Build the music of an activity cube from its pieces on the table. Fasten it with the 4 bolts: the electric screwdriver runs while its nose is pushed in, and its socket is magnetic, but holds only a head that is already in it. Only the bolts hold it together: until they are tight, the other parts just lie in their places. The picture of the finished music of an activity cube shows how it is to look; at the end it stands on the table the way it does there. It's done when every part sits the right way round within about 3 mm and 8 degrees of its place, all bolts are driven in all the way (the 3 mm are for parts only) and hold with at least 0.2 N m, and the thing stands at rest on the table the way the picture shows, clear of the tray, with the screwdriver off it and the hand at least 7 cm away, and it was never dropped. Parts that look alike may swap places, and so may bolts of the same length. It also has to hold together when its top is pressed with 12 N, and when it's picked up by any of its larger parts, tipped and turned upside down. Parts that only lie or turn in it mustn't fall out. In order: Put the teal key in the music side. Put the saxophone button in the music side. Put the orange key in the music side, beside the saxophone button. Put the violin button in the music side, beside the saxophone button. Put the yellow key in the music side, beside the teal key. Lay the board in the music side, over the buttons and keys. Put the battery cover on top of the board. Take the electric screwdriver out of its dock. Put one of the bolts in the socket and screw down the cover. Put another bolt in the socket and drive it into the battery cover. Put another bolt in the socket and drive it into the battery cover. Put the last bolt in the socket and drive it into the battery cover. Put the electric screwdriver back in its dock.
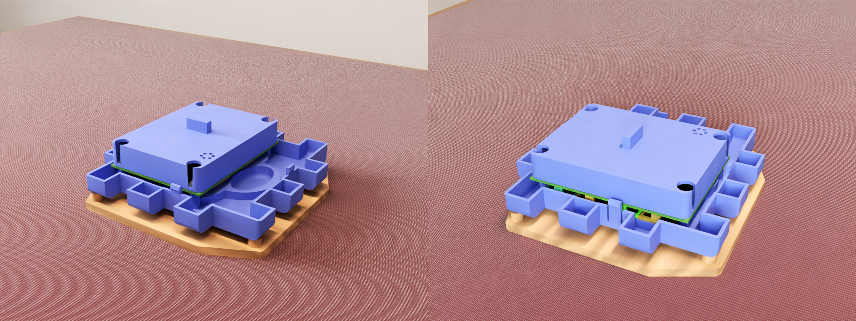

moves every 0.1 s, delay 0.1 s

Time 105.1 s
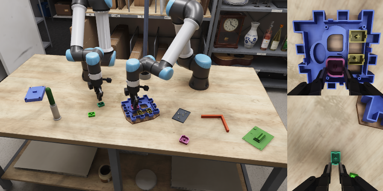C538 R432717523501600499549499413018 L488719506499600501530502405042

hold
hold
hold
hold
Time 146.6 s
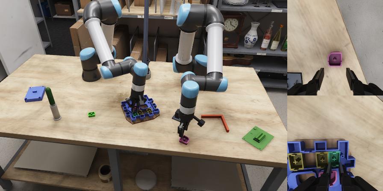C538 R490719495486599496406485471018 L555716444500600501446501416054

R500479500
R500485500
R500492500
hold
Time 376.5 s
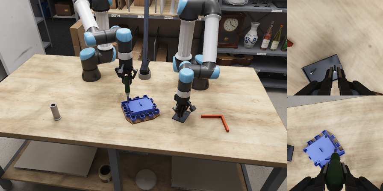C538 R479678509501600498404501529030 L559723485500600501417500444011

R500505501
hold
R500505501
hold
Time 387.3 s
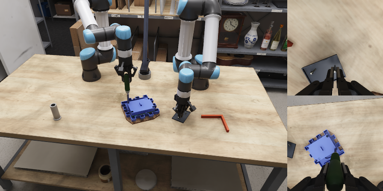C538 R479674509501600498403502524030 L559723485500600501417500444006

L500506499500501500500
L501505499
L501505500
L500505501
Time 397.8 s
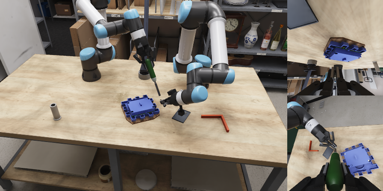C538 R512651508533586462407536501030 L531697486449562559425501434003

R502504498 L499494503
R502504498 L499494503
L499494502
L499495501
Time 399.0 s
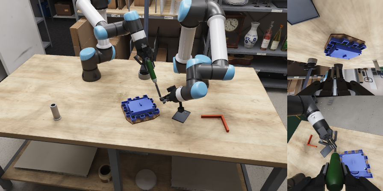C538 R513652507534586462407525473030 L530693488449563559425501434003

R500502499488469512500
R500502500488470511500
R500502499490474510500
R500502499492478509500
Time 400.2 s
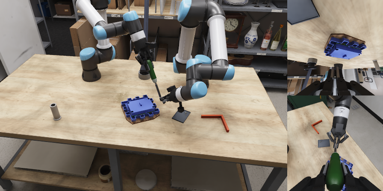C538 R512653507535586464433495425030 L530693488450563559425501434003

hold
hold
R501502499
hold
hold
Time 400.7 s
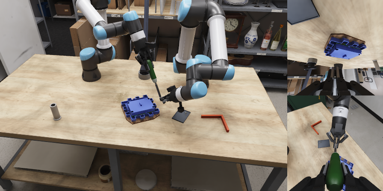C538 R513652507535586463433496426030 L530693488450563559425501434003

hold
R500502499
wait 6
L500500500
L501500500
hold
hold
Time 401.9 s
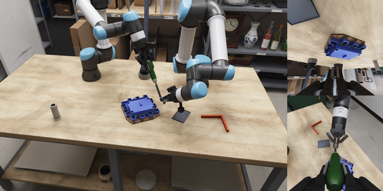C538 R513653507535586463433496426030 L530693487449563559425501434003

L499499501
R500502499500501500500 L499498501
R500501499502506498500
R501501500504511496500
R501502500506517493500
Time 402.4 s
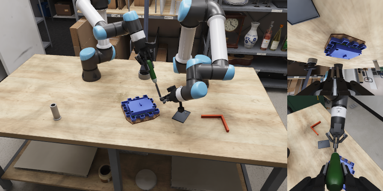C538 R513652507535586463428499430030 L530693488450563559425501434003

R501502500508522491500
R501502499510527489500
R501502500511529488500
R501502500511531488500
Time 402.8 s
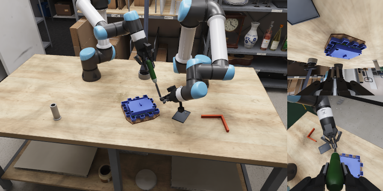C538 R513653507534586463410518460030 L530693488450563559425501434003

R502501500511530488500
R502501499510527489500
R501501500508523491500
R501502500505514494500
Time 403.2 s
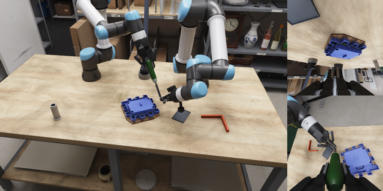C538 R513652507532587462407536504030 L530693488450563559425501434003

hold
R500501499497492502500
R499500499493480507500
R500500499490473510500
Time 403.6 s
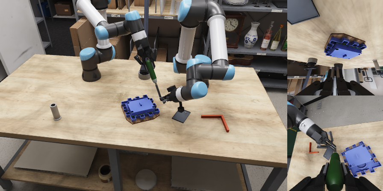C538 R513653507533586462407536502030 L530693488449562559425501434003

R500500499489471511500
R500501499488470512500
R500501499488470511500
R500500499489471511500
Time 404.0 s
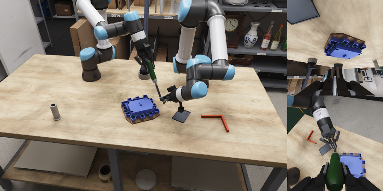C538 R513653507534586463411517458030 L530693488449562559425501434003

R500500499490474510500
R500500500492481507500
R500500500495489504500
R500499500499498500500
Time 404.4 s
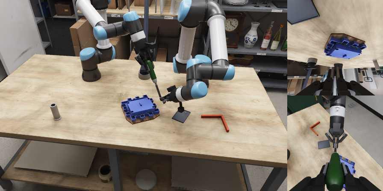C538 R513653507535586464429499429030 L530693488449562559425501434003

R500500500502505498500
R500500500503509496500
R500500500503510496500
R500499499502506497500
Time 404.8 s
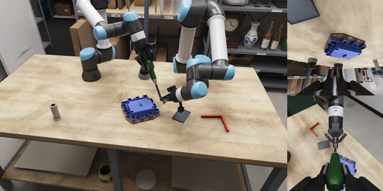C538 R513653507535586463424503435030 L530693488449562559425501434003

hold
hold
R501500500
hold
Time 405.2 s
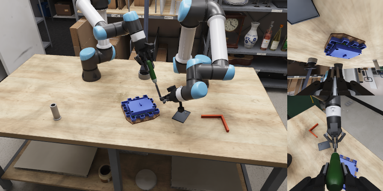C538 R513653507535586464422505437030 L530693488449562559425501434003

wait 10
L499501501500500500514
L499501501500500500505
L500500500
hold
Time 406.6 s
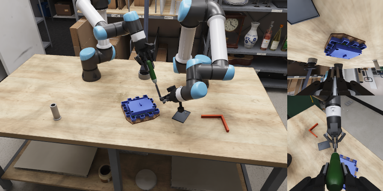C538 R513653507534587464422505438030 L530693488449562559425501434003

hold
hold
hold
hold
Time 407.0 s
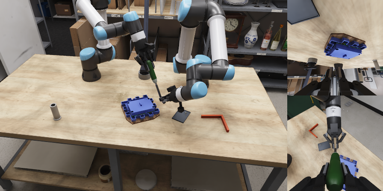C538 R513653507535586463422505437030 L530693488449562559425501434011

L501499499
L504495495
L508492492
L509490491
L507491492
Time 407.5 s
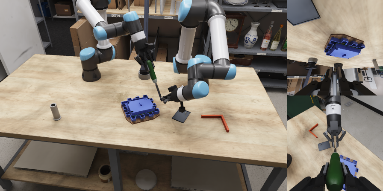C538 R513653507535586463422505437030 L532691486449563559425501434011

hold
hold
hold
hold
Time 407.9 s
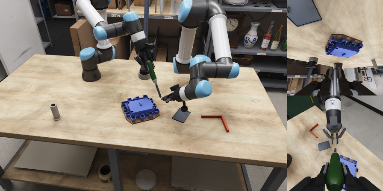C538 R513653507535586463422505437030 L533689484449562559425501434011

hold
hold
hold
hold
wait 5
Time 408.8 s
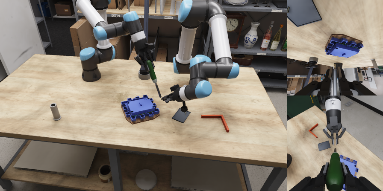C538 R513653507535586463422505437030 L533689484449562559425501434011

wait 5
R499501504503500503500 L504502501497502500500
R498503509507500507500 L509505503492504499500
R499506516513500512500 L516509506486508499500
R499510523518500517500 L523513509480512498500
R498514525518500518500 L527517511477515496500
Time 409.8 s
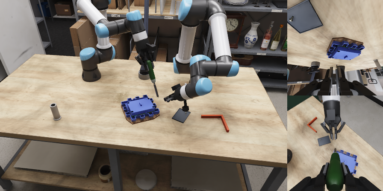C538 R513655510526593474422504438030 L537691485453569555420494440011

R497519523517500516500 L528518511475518495500
R498521514512500511500 L529518509476520494500
R499521507506500505500 L531517509476520493500
R500514502 L532516509477521491500
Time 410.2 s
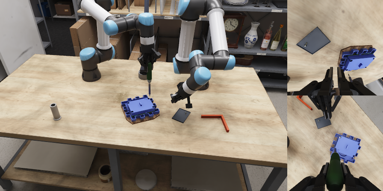C538 R512663519504600497421502439030 L549699489468587538408481466011

R500505500500500500500 L532516509478522490500
L531519509480522489500
L530524510481521488500
L523528508486517490500
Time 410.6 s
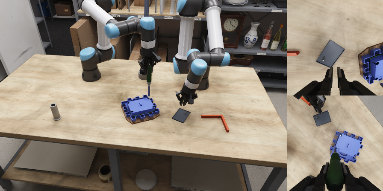C538 R512667520503600499421502439030 L563707492487598515401487503011

L513531506491511492500
L505530503495506495500
L501523502
L500514501
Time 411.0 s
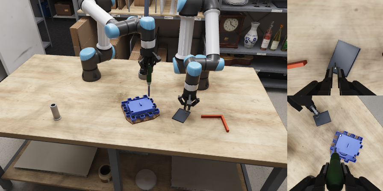C538 R512667520503600498421502439030 L570720494499600502403498522011

hold
hold
hold
hold
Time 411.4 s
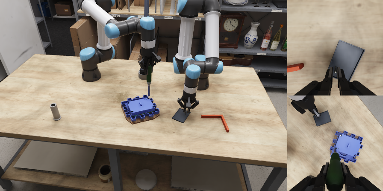C538 R512667520503600498421502439030 L570723495499600501403499523011

hold
hold
hold
hold
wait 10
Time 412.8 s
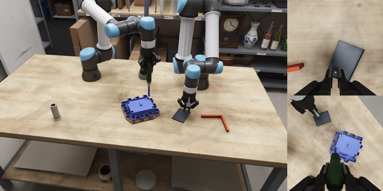C538 R512667520503600498421502439030 L570723495499600501403499522011

hold
hold
hold
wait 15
R499501500
